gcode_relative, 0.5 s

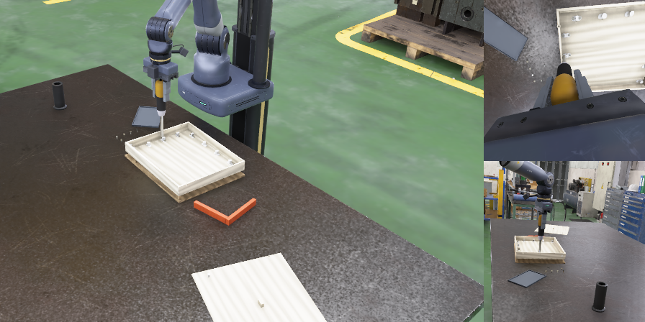R 477 230 193, 0 0 -100, -16 99 0, 36. Base. Camera 1514 1648 1062, -60 -59 -54, -73 68 5

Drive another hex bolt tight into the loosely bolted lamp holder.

G91 G1 X-1.0 Y0.2 Z-4.7 A0.0 B0.0 C0.0 S0.0
